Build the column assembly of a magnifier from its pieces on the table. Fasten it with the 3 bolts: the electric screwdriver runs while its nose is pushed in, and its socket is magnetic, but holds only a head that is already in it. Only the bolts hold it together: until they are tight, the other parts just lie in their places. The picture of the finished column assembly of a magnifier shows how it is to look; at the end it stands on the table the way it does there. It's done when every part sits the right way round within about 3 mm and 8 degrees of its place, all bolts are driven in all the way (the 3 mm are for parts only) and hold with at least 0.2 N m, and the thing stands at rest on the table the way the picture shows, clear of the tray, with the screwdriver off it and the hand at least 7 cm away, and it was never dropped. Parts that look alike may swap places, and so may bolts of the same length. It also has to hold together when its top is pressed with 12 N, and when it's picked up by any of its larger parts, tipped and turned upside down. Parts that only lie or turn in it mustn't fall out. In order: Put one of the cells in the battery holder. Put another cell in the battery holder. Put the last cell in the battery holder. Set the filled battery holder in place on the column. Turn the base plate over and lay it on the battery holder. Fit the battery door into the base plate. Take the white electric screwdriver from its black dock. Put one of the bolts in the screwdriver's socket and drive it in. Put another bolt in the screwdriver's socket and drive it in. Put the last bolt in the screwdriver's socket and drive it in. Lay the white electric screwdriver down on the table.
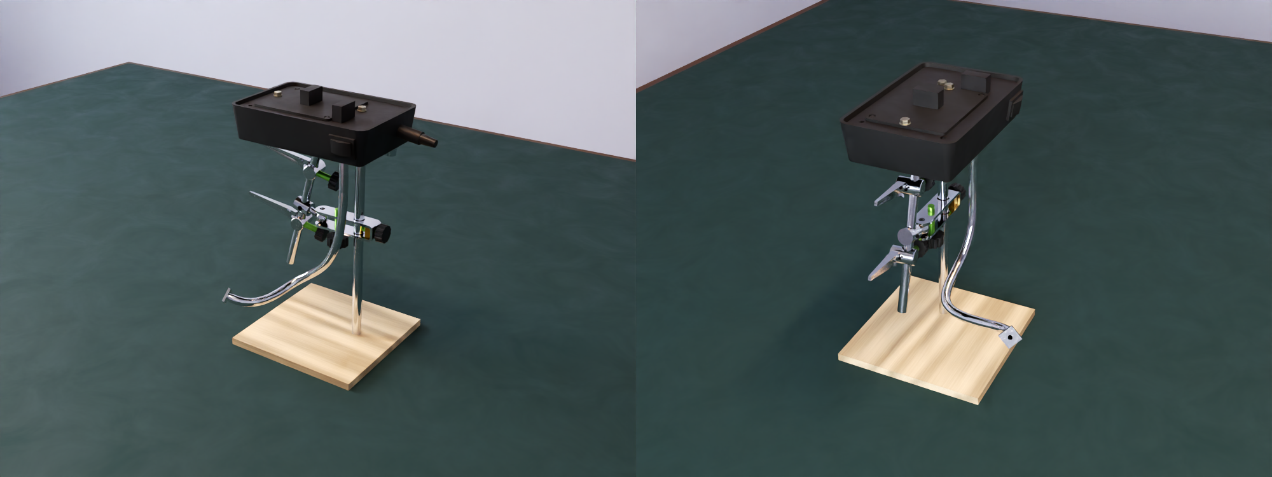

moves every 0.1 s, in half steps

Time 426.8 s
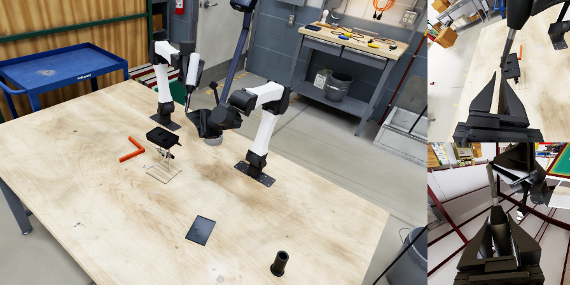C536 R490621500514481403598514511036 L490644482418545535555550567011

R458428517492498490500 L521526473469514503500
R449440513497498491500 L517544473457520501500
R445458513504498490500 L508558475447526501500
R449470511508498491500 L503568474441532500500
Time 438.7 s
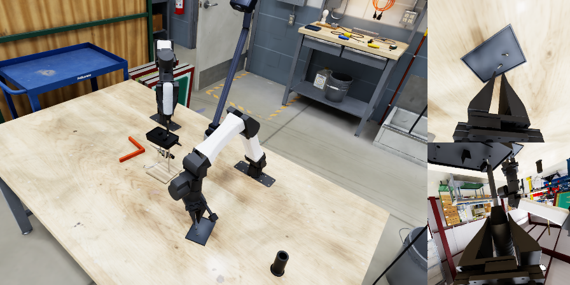C536 R471651495516539409599498516036 L506724425500600502412501453013

R509432481
R514434480473500493500
R511432482
R504430487
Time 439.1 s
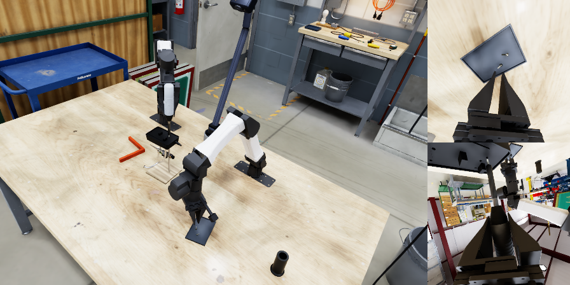C536 R472651495517539409599497517036 L506724425500600502412501453013

R502438488474502495500
R504448489476502496500
R504444489476500496500
R504446489
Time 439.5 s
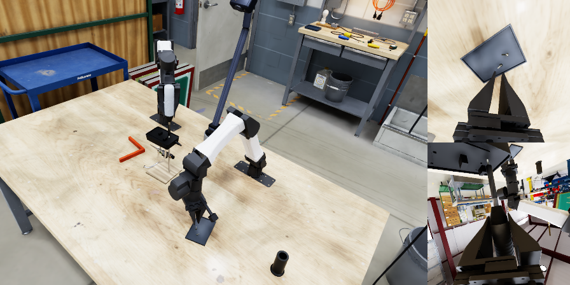C536 R472652495516539410599497516036 L506724425500600502412501453013

hold
hold
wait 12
R504442489
R504442487
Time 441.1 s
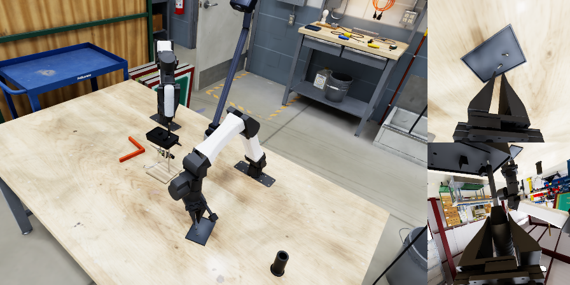C536 R472653495516540410599497516036 L506724425500600502412501453013

R504442487
R504442487
hold
hold
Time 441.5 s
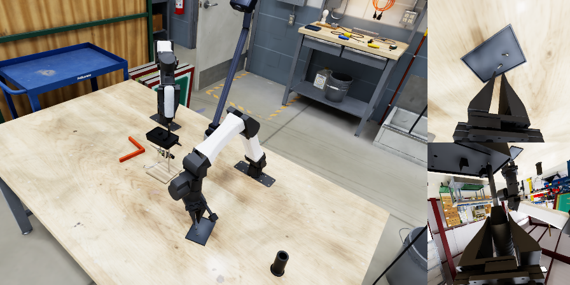C536 R472654495516540410599497516036 L506724425500600502412502453013

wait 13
R504440487
R502454490481500495500
R497476493489502496500
R500504500498500500500
R501532508508500501500
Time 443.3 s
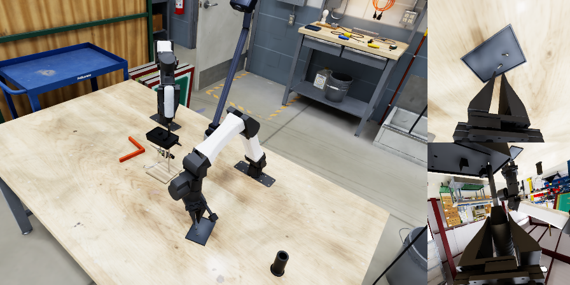C536 R472654495515540410599497516036 L506724425500600502412502453013

R499560518520500503500
R493582527530500505500
R492590531533500506500
R496590532
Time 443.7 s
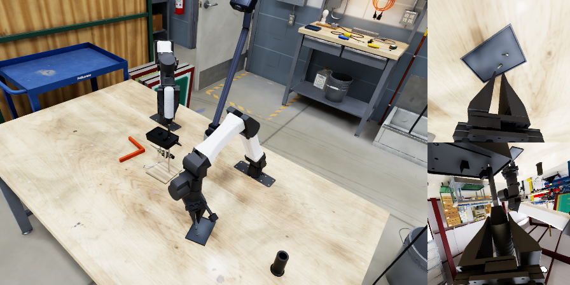C536 R472655494515541410599497516036 L506724425500600502412502453013

hold
R492590533
R492594531
hold
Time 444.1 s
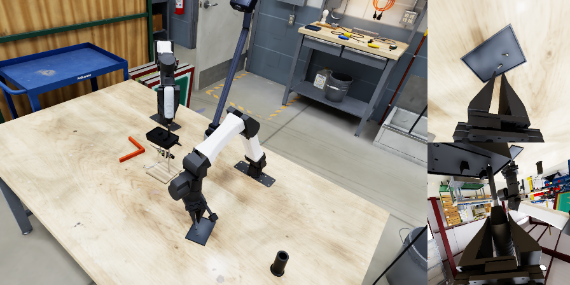C536 R472655495516540409599497516036 L506724425501600502412502453013

hold
hold
R494592532
hold
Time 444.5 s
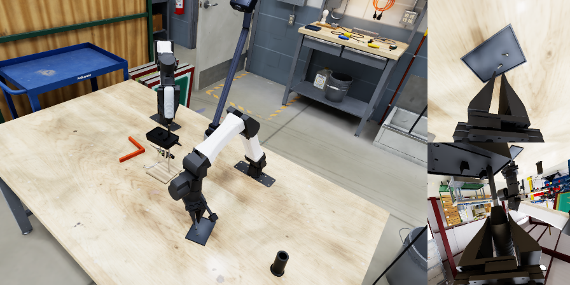C536 R472655495516540410599497516036 L506724425501600502412502453013

hold
R494594532
hold
hold
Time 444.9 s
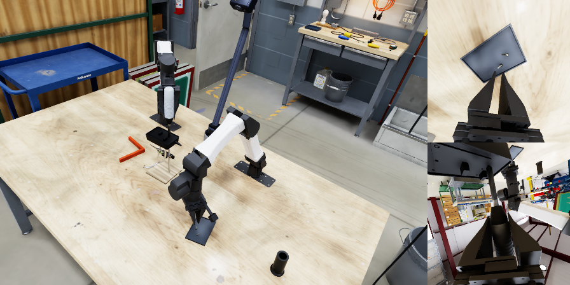C536 R472656495516540410599497516036 L506724425501600502412502453013

hold
hold
hold
R494594532
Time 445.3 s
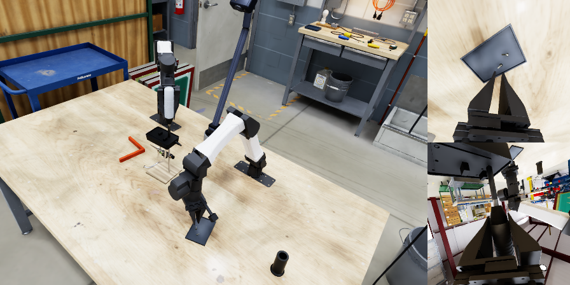C536 R472656495516540410599497516036 L506724425501600502412502453013

hold
hold
hold
hold
